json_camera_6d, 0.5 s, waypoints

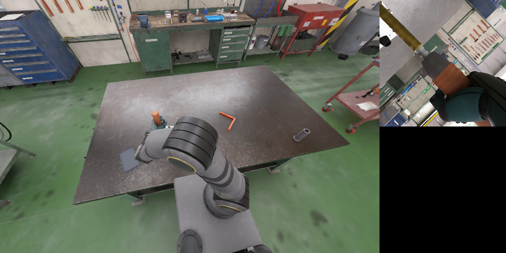R -113 -39 639, 72 -51 47, -70 -55 46, 0, tips 30 55 85, 17 30 60, 4 29 59. Base. Camera 1548, 0 -59 -80
{"arm": {"position": [-0.113, -0.039, 0.639], "rotation": [-0.023, 0.661, 0.750, -0.697, -0.548, 0.462], "gripper": 0.000, "thumb": [0.030, 0.055, 0.085], "index": [0.017, 0.030, 0.060], "middle": [0.004, 0.029, 0.059]}, "base": [0.000, 0.000, 0.000]}

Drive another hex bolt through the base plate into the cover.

{"arm": {"position": [-0.117, -0.040, 0.639], "rotation": [-0.026, 0.664, 0.748, -0.697, -0.548, 0.462], "gripper": 0.000, "thumb": [0.028, 0.058, 0.084], "index": [0.018, 0.038, 0.046], "middle": [0.004, 0.040, 0.048]}, "base": [0.000, 0.000, 0.000]}
